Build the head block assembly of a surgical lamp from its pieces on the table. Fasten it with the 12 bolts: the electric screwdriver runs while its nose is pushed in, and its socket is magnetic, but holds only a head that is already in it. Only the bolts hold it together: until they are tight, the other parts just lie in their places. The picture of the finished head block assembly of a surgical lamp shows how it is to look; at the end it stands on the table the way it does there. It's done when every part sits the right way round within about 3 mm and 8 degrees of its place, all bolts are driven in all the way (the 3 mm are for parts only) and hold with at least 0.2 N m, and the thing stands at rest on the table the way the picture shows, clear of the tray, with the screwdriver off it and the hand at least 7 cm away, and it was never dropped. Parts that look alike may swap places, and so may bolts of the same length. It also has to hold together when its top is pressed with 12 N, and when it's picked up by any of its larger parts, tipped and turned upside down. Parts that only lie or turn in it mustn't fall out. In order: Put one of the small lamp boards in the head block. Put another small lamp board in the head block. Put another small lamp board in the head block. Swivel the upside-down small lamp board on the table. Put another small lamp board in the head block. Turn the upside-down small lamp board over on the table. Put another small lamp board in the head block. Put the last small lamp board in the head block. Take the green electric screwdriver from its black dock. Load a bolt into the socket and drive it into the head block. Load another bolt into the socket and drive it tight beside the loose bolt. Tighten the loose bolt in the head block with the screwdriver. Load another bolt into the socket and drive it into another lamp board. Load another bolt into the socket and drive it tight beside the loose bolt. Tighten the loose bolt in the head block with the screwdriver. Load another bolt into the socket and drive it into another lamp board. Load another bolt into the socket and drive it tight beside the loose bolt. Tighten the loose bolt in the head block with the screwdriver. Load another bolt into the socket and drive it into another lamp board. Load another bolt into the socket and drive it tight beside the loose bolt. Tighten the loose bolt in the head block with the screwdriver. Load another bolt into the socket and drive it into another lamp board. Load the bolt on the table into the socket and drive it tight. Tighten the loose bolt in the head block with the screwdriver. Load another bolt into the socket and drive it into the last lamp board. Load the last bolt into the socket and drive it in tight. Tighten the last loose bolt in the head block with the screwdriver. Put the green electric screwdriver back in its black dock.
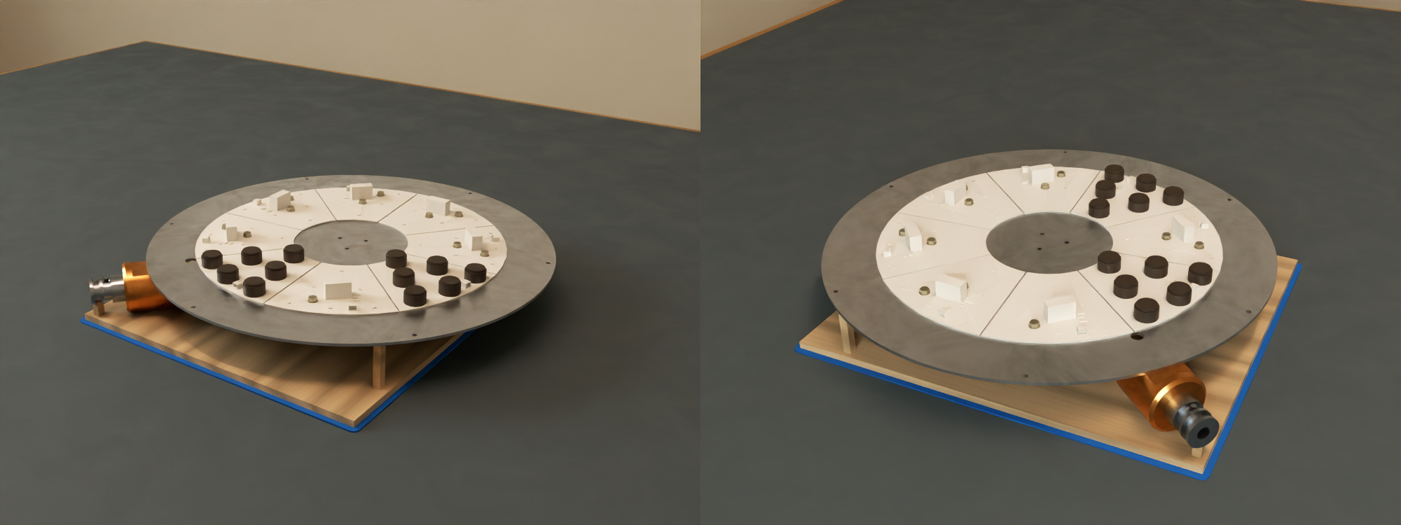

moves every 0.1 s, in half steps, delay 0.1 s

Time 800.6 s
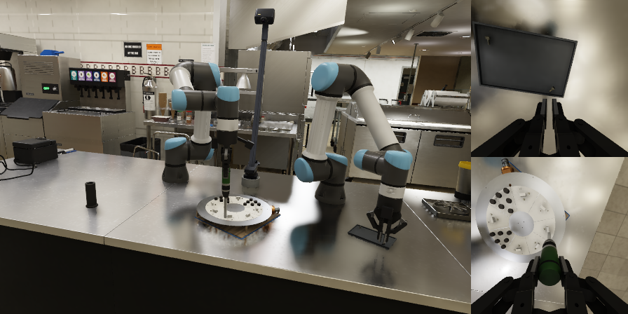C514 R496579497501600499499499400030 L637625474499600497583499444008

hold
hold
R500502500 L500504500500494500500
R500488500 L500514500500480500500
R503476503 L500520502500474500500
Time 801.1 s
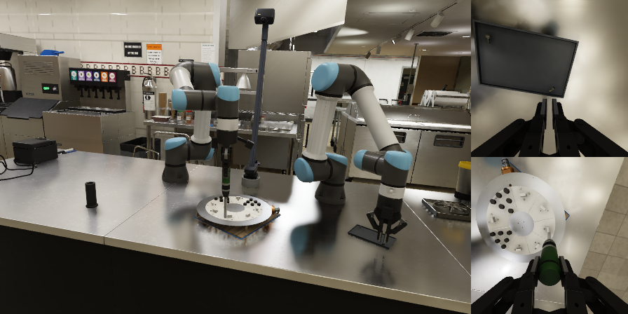C514 R496578497501600499499499400030 L637625474499600497585499448008

R514472511 L501516504500482500500
R520476519 L505508507
R520490519 L506502511
R515502516 L506500511
R507512508 L506500511
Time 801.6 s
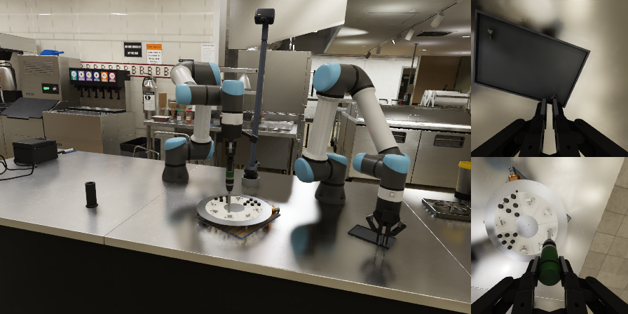C514 R500574501500600499499499400030 L638628476499600497590499457008

R502516502 L507500514
R500514500 L507500514
R500508500 L508500512
R500508500 L506500511
R500512500 L504498509
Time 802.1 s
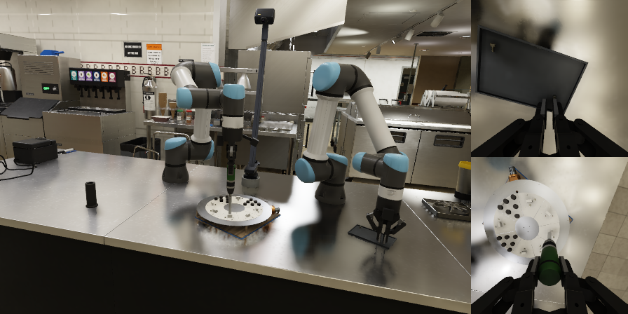C514 R501577502501600499499499400030 L640628480499600497590499457008

R500514500 L503490503500502500500
R500514500 L503486497500504500500
L505486495500506500500
R498510502 L507490495502508500500
L505492495500506500500
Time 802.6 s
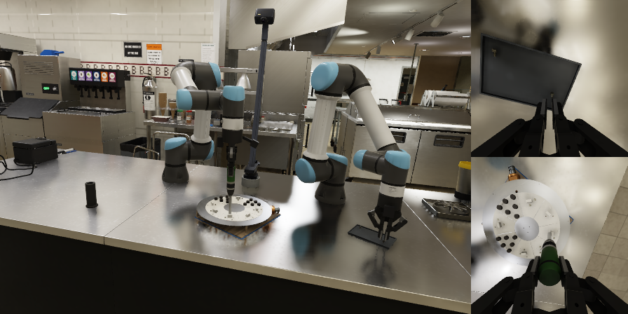C514 R501579502501600499499499400030 L641626480499600497589499454008

R500510500 L503494497500504500500
hold
R500508500 L502500500
hold
hold
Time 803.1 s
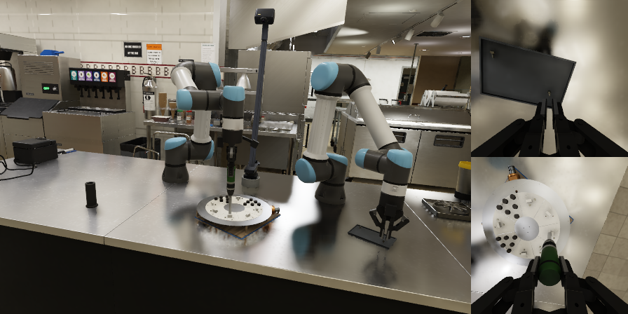C514 R501579502501600499499499400030 L642625479499600497587500451008

hold
R498508500
hold
hold
hold
